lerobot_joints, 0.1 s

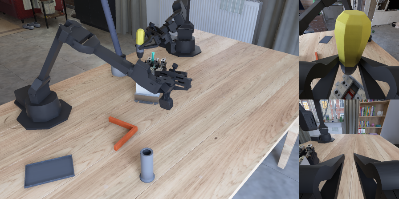R joints 30 33 87 90 66 60, 440 -37 157, -15 97 -21, 99 16 4, 18. L joints 57 24 74 63 52 97, 256 -101 245, -29 -85 -44, -94 35 -5, 30. Camera 1019 -832 664, -59 60 -54, 72 69 -1
{"right_j1.pos": 29.9, "right_j2.pos": 32.8, "right_j3.pos": 86.9, "right_j4.pos": 89.6, "right_j5.pos": 65.9, "right_j6.pos": 60.0, "right_grip.pos": 28, "left_j1.pos": 57.2, "left_j2.pos": 24.0, "left_j3.pos": 74.2, "left_j4.pos": 63.2, "left_j5.pos": 52.4, "left_j6.pos": 97.2, "left_grip.pos": 46}

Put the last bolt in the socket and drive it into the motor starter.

{"right_j1.pos": 29.9, "right_j2.pos": 32.8, "right_j3.pos": 86.9, "right_j4.pos": 89.6, "right_j5.pos": 65.9, "right_j6.pos": 60.1, "right_grip.pos": 28, "left_j1.pos": 57.2, "left_j2.pos": 24.0, "left_j3.pos": 74.3, "left_j4.pos": 63.3, "left_j5.pos": 52.4, "left_j6.pos": 97.1, "left_grip.pos": 29}
